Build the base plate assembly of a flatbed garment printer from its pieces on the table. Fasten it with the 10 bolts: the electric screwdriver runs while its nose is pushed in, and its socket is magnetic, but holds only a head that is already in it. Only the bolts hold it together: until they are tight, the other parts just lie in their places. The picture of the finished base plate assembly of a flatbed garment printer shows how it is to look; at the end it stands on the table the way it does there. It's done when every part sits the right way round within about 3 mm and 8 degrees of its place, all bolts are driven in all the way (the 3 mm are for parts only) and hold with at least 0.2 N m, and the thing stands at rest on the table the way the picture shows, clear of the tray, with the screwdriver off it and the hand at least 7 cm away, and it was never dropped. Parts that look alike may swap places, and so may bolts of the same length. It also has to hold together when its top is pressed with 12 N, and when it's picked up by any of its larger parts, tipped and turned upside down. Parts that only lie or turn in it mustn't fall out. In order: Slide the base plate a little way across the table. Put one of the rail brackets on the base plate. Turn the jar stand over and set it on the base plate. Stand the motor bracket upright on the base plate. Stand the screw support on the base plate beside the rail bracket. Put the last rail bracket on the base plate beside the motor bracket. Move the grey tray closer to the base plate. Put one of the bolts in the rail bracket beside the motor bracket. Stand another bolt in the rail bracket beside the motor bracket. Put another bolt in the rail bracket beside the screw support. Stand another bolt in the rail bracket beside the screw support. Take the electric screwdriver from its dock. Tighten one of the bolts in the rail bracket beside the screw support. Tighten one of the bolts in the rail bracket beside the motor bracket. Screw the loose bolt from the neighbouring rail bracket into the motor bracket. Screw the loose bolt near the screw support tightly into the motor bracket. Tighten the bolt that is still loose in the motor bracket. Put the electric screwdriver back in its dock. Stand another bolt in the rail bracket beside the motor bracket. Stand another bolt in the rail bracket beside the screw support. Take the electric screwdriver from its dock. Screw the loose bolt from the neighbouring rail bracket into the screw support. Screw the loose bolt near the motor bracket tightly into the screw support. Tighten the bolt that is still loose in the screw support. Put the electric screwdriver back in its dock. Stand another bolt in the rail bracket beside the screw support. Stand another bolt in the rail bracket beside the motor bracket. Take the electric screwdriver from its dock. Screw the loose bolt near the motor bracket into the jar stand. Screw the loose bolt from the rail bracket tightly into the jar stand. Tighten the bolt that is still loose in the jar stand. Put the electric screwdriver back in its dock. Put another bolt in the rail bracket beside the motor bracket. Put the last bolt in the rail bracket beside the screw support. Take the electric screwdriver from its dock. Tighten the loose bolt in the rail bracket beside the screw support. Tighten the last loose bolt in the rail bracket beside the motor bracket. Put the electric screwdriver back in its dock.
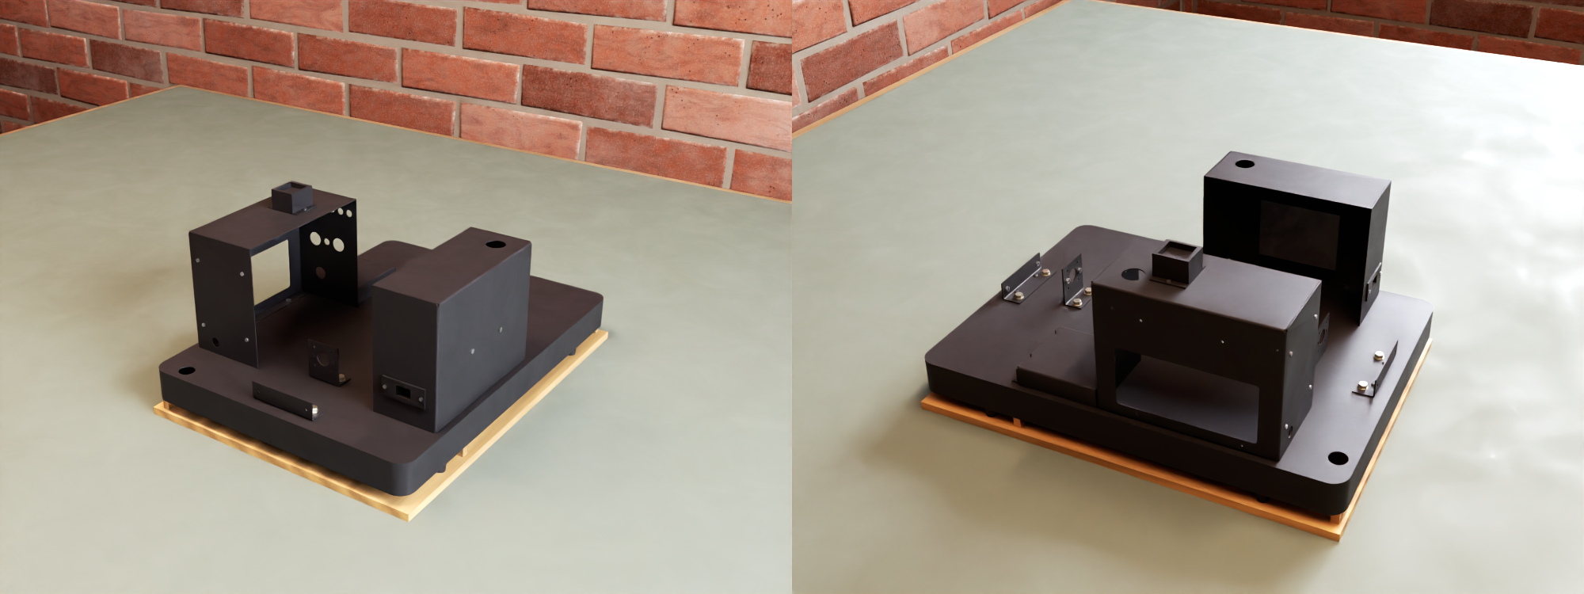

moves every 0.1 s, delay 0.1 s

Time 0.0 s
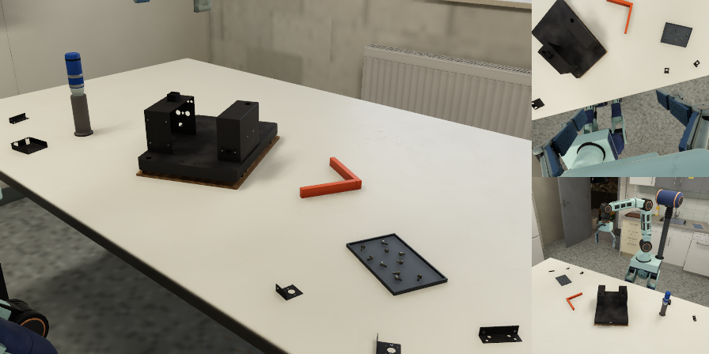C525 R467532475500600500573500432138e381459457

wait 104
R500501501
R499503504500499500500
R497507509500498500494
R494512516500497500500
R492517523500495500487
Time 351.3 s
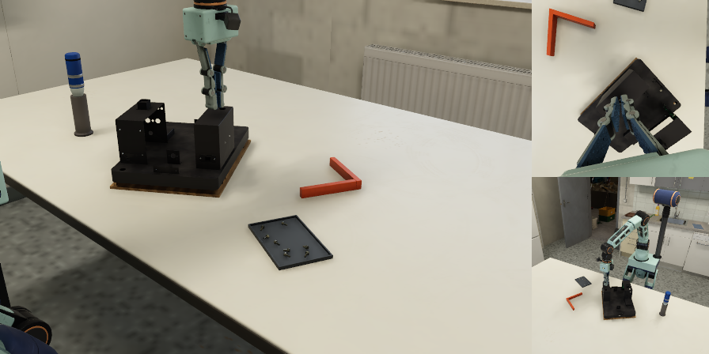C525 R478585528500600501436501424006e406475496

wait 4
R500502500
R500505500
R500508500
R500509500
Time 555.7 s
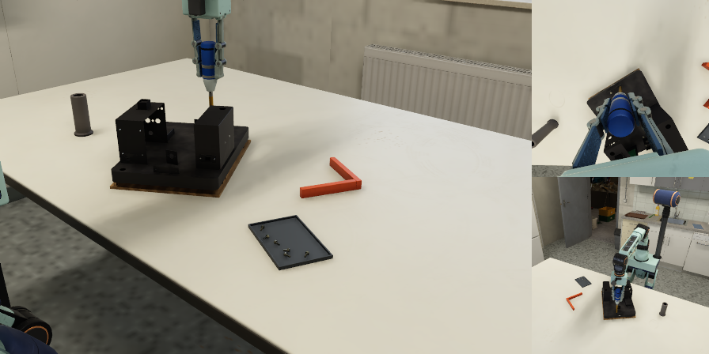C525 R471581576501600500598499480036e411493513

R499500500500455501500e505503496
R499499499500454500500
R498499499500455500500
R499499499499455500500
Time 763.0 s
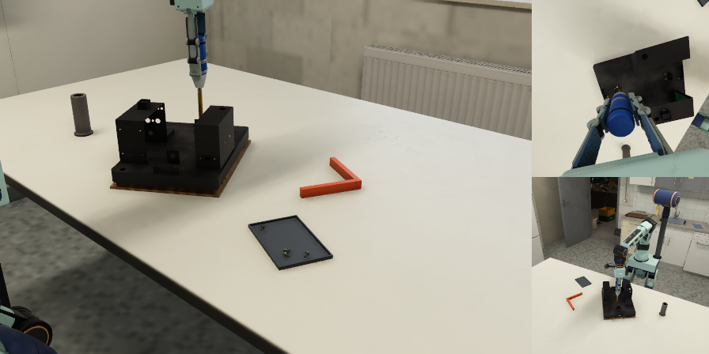C525 R466574558501600500482501402036e396481509

R496494456
R495497451
R495498449
R494498447
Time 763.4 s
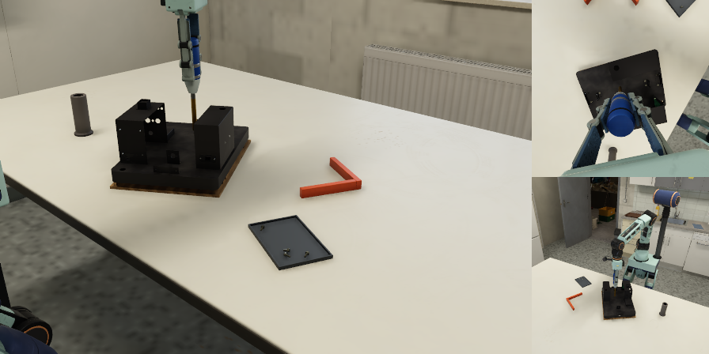C525 R464573537501600501482501402036e392472497

R496499447
R499499448
R499499456
R498498466e496490485
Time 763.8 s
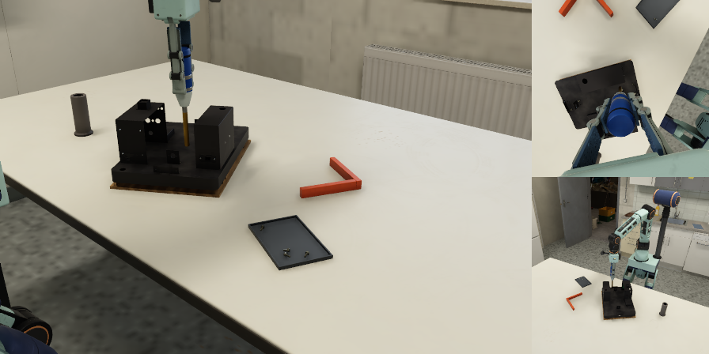C525 R463573515500600501482501402036e389465484

R497499475
R497500485
hold
R500499499
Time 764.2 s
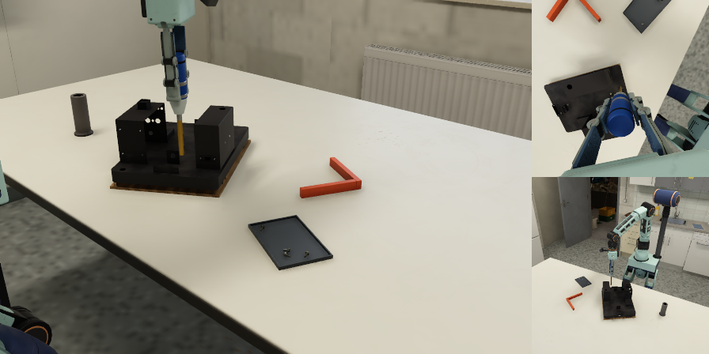C525 R462573507500600500482500402036e388463481

hold
hold
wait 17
R498500500
R496502500
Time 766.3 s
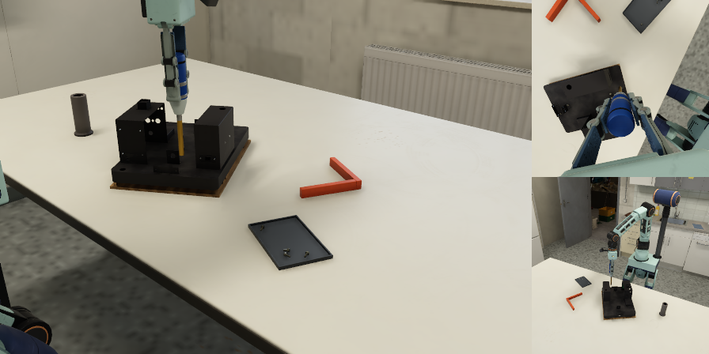C525 R462573507500600500482500402036e388463481

R494506501
R493510502
R494512502
R496512501
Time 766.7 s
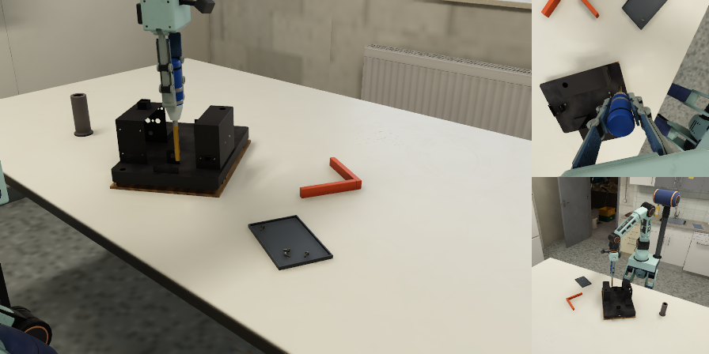C525 R459577508500600500482500402036e388463482

R498509500
R499505499
hold
hold
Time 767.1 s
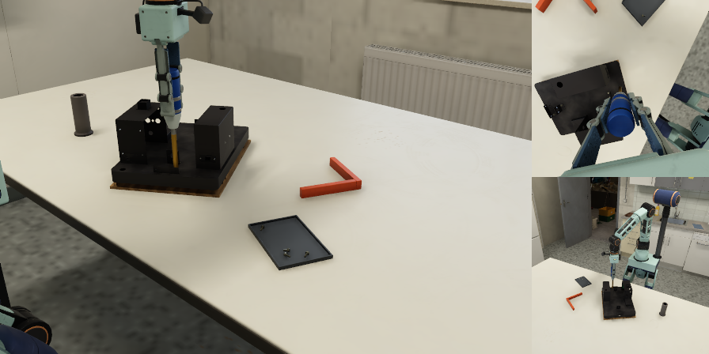C525 R459580508500600500482500402036e389464483

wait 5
R501499500
R501499501
hold
hold
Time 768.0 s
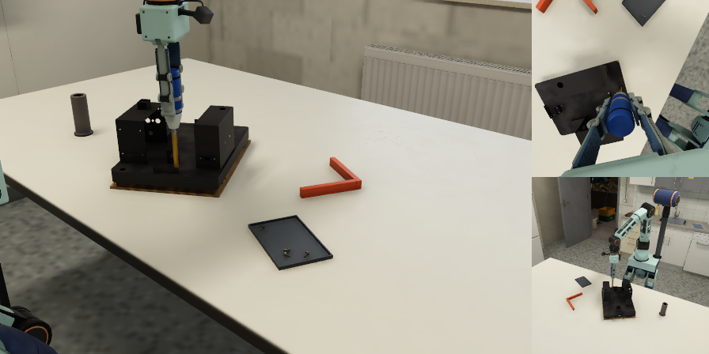C525 R459580508500600500482500402036e389464483

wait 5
R500500500
R500503500
R500503500e499505500
hold
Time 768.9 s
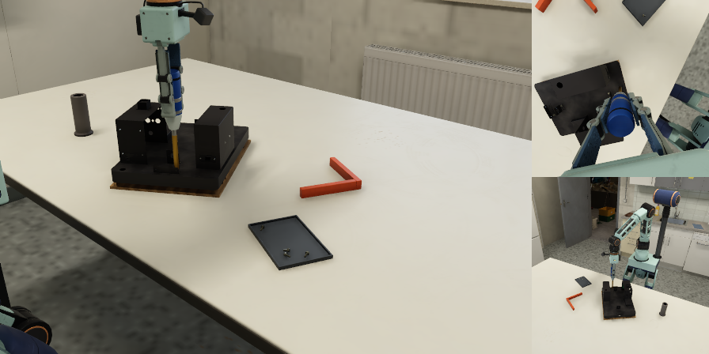C525 R459581508500600500482500402036e389465484

hold
hold
hold
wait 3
R500499501
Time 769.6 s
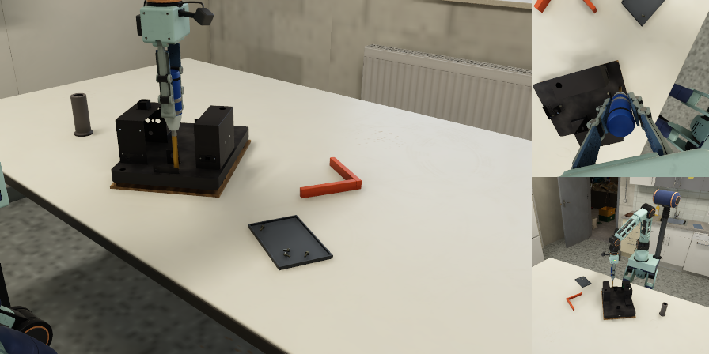C525 R459581508500600499482499402036e389465484

R500498501
R500497501
R501498501
R501499501
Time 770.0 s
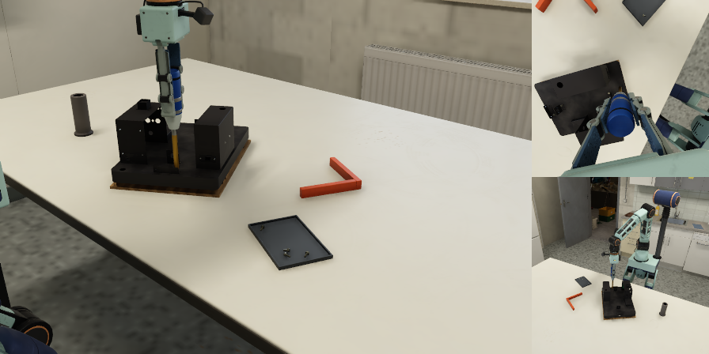C525 R459581509500600500482500402036e389465483

R500500501
R499501500
R500502500
hold
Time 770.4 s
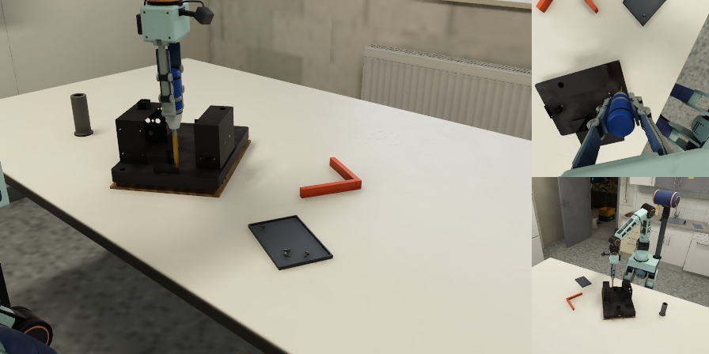C525 R459581509500600500482500402036e389465484

hold
hold
hold
hold
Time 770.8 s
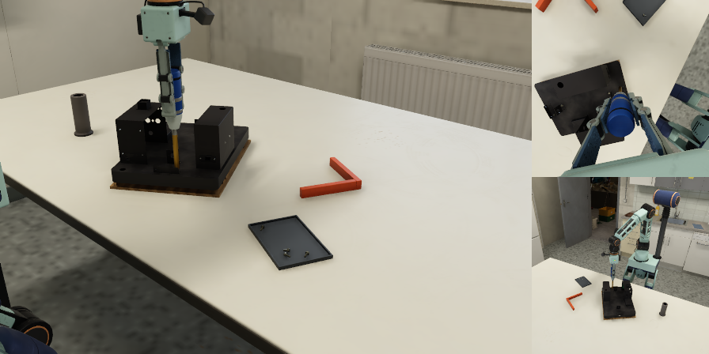C525 R459581509500600500482500402036e389465484

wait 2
R500500500
R500499500
R500498499
R500498498
R500499498
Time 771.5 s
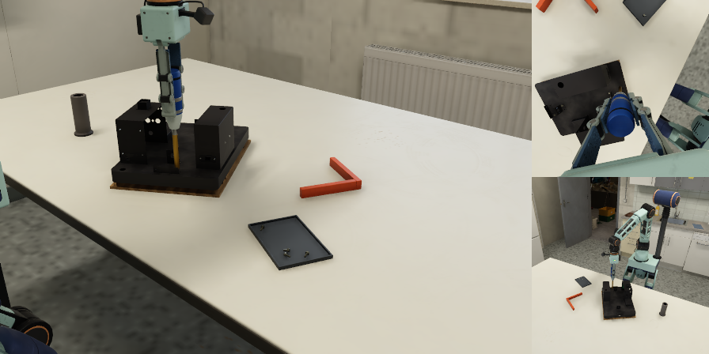C525 R459581509500600500482500402036e389465483

R500500499
R500501500
R499502500
hold
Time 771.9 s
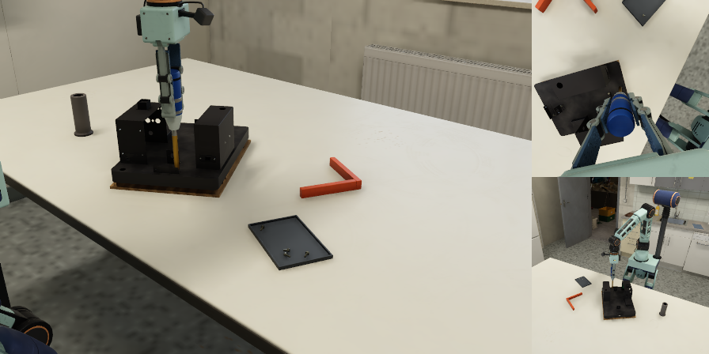C525 R459581508500600500482500402036e389465483

hold
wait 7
R500498500
R500495500e500495500
R500492500
